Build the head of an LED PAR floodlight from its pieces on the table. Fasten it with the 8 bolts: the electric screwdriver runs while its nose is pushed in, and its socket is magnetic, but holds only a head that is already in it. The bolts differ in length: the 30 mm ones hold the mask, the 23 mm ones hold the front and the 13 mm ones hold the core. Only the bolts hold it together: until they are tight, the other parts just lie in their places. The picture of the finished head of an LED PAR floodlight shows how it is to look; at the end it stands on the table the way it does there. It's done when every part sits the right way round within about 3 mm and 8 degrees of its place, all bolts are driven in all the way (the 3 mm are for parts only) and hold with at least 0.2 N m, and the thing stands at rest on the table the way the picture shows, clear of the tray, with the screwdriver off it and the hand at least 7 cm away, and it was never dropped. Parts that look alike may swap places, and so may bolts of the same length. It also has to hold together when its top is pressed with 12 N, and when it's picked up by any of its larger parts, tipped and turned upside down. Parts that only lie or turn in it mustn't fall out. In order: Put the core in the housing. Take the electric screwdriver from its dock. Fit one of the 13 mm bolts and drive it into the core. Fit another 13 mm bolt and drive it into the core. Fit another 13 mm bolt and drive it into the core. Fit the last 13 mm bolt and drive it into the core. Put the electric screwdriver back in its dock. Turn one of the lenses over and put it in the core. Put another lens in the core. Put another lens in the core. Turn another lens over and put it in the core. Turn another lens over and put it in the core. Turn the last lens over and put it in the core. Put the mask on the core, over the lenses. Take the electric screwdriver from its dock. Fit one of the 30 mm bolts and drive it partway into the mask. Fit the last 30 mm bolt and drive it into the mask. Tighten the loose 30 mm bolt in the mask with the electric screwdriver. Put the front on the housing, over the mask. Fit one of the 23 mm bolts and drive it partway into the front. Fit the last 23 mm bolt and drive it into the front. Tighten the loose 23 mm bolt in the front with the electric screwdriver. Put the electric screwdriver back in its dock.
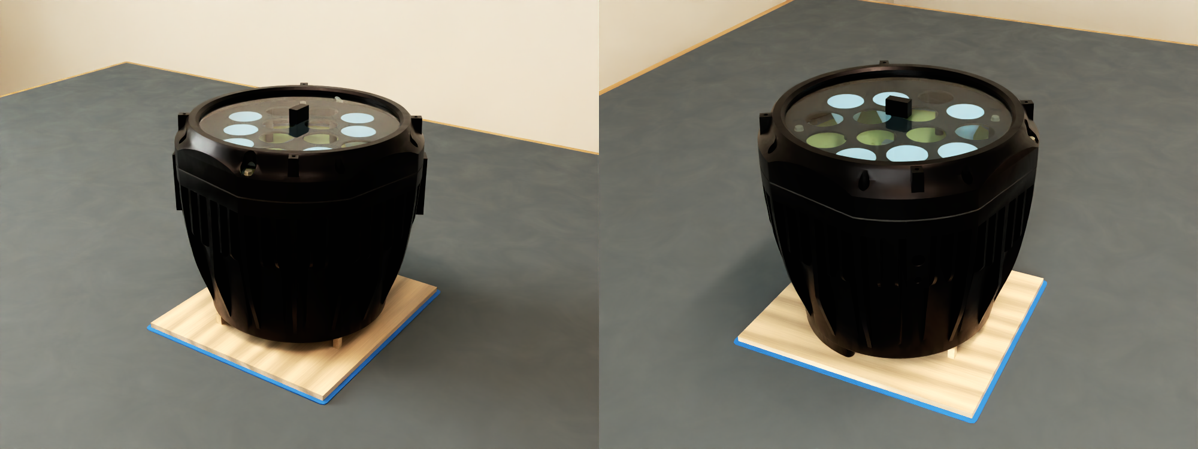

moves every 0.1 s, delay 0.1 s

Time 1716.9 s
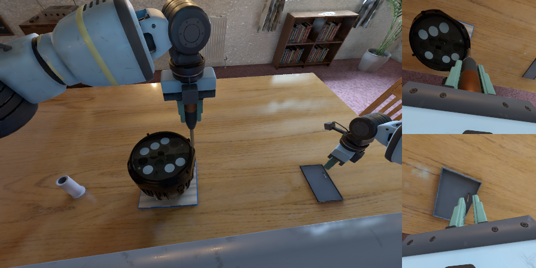C549 R622646336500600499578501563016e637562267 L493580332500600501599500512030e424536298

L500504499
L500499500
hold
hold
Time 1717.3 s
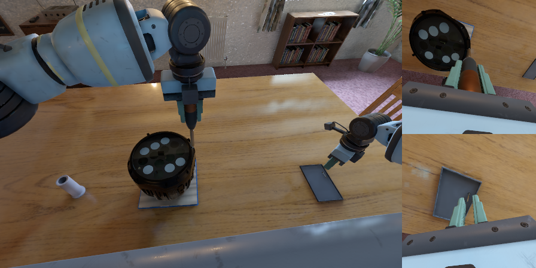C549 R622646336500600499578501563016e637562267 L493580332500600502599500512030e424536298

hold
hold
hold
hold
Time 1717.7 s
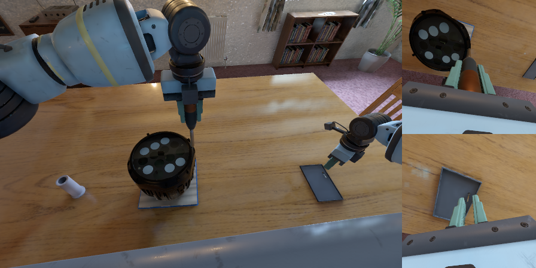C549 R622646336500600499578501563016e637562267 L493580332500600501599500512030e424536298

hold
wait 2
L499500499
L500500499
L501500499
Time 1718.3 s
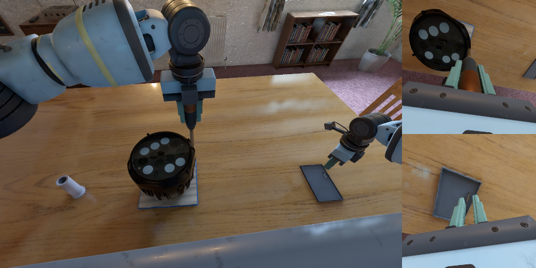C549 R622646336500600499578501563016e637562267 L493581332500600501599499512030e424536298

L501499500
L501499501
L500499501
L499499500
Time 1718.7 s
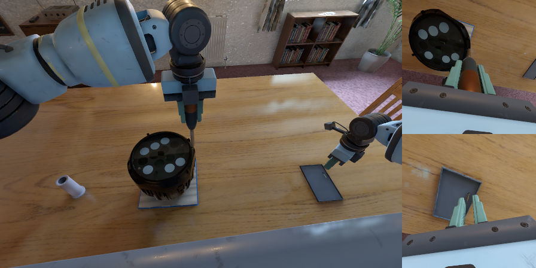C549 R622646336500600499578501563016e637562267 L493581332500600501599500512030e424536298

hold
hold
L500501499
hold
